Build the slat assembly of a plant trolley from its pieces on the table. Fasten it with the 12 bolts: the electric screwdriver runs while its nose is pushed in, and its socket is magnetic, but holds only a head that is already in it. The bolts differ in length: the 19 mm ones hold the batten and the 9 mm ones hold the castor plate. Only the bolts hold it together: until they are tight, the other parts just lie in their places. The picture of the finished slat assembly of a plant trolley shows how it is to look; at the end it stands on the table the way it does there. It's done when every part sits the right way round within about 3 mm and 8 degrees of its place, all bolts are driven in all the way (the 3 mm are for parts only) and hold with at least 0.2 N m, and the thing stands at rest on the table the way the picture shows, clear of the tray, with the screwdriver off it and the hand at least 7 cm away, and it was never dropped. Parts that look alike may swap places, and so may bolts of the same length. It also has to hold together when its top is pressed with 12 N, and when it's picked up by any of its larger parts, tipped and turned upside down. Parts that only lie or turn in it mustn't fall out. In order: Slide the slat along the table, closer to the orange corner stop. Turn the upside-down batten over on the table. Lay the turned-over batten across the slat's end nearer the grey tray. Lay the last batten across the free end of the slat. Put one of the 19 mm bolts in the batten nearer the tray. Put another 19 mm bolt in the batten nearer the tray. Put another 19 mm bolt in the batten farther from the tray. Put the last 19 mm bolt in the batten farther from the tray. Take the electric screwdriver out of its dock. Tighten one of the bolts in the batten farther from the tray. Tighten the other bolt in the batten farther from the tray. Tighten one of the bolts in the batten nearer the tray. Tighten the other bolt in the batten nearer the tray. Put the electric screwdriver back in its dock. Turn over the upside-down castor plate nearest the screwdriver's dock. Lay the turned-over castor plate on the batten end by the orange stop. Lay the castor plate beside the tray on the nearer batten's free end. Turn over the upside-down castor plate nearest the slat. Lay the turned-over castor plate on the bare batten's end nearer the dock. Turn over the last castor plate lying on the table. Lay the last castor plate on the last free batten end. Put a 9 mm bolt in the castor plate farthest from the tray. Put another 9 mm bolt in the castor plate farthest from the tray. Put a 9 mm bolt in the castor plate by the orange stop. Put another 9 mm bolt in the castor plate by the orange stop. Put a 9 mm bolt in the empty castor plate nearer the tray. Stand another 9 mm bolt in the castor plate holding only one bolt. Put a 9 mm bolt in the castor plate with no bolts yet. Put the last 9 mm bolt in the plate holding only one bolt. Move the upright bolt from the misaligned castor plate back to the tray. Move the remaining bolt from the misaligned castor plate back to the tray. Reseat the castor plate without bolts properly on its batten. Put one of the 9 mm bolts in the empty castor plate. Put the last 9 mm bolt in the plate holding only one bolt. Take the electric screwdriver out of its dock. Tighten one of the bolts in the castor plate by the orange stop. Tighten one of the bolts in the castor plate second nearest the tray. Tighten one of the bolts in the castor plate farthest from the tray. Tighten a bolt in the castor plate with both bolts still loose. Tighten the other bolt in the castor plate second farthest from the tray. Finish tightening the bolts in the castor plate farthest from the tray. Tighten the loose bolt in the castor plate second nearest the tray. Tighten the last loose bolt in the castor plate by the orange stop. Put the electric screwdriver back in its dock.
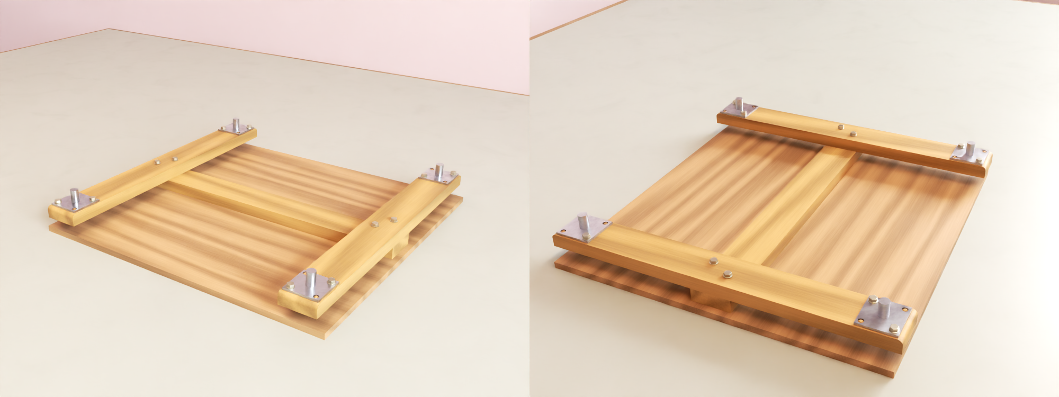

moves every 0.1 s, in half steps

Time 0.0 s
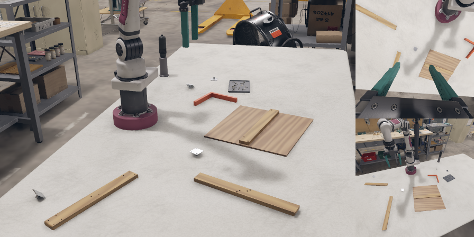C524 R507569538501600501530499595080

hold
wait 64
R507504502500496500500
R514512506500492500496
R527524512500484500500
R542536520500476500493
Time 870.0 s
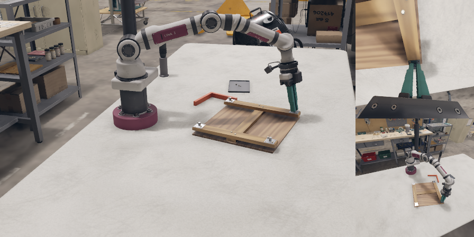C524 R604653603518597485568499573007

hold
hold
hold
hold
hold
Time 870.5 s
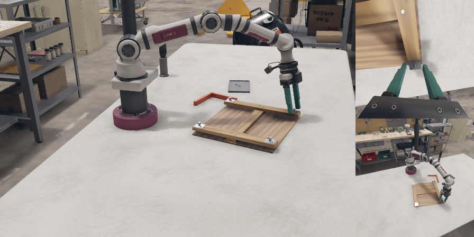C524 R604653603518597485568499573043

hold
hold
hold
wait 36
R500494500
R500486500
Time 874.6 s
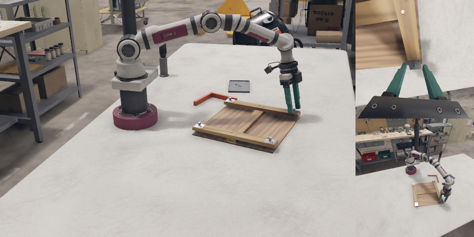C524 R604653603518597485568499573043

R501474502500496500500
R500462506498492501497
R495462518493484504507
R493466530490474507504
R490478543487462511500
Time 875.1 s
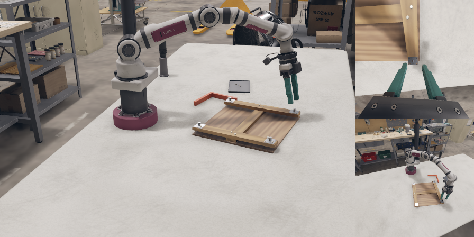C524 R603644606517597482558504581040

R487486552483454512490
R486492557481450512496
R486496557481448512500
R486498555481448514500
R484498555481450514493
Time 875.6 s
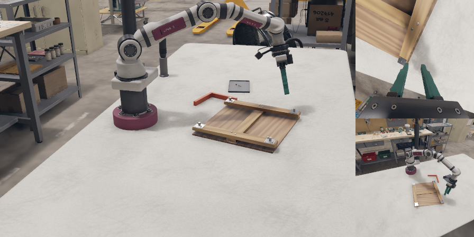C524 R599642621517595474515524596033

R483498553481450514500
R483498553481448514492
R483498553481448512500
R481500554479450513500
R481500552480450515500
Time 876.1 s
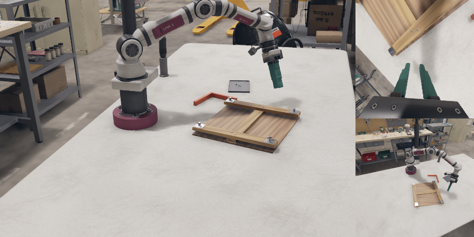C524 R594641635521591465467540585025

R480502550480450515500
R480502550479450513500
R481504552479450513500
R481504554480452515500
R481506554478452515500
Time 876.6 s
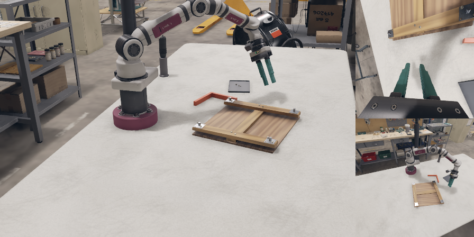C524 R589642649528587458429548551025

R481506552477450514500
R479506553476450512500
R478506555476450512500
R478508555477452514500
R477510553475452514500
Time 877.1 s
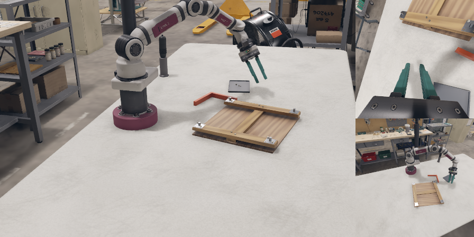C524 R583644663538580454410544503025

R477512553474452512500
R477512553474452512500
R477512553474452510500
R473512555472452511500
R471514555472454511500
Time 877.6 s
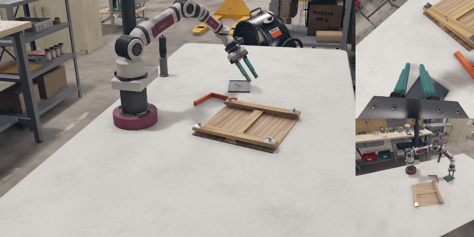C524 R576647678551573455416529453025

R469516556472454511500
R469518554471454509500
R470518551471456509500
R473518546475460508500
R478514536481470506500
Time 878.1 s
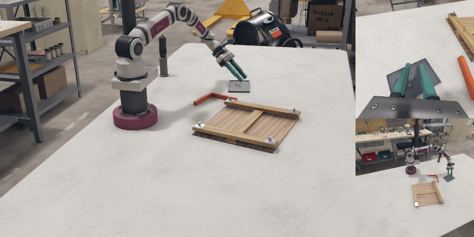C524 R568651691563566459442506419025

R484512524486480502500
R492506513492488502500
R497502503
R498500501
hold
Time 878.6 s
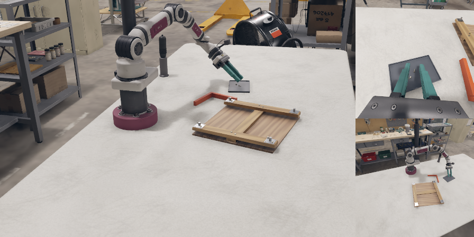C524 R565653695566565461450499413025

hold
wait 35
R500500500500500500495
R500504500500502500500
R500506500500504500488
R499510498500506500500
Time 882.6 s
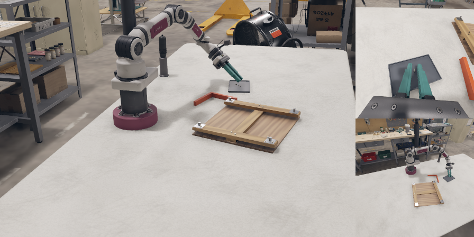C524 R565654695565565460448499414013

R499514498500506500500
R500516500
R501514502
R500514500
R500512500501500497503
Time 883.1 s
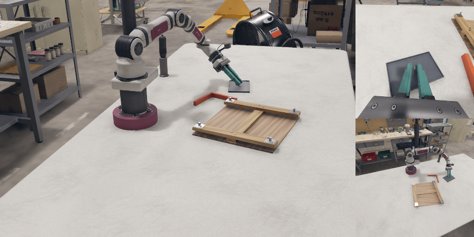C524 R565658694564565459446499416013

R500510500
R500508500500500500500
R500506500501500502495
R500504500
R500502500500500500500
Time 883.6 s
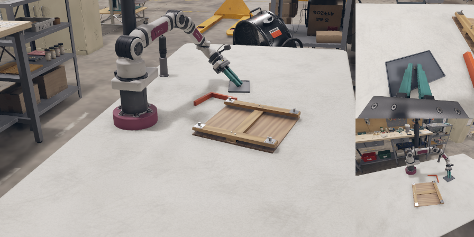C524 R565659694564565459446500416011

hold
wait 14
R500502500500500500488
hold
hold
hold
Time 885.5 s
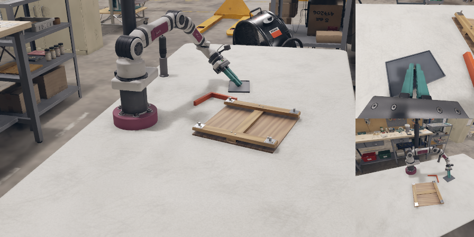C524 R565659694564564459446500416006

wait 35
R501496502
R501490502
R501476497500502500500
R503466491501504502500
R509460476504510505500
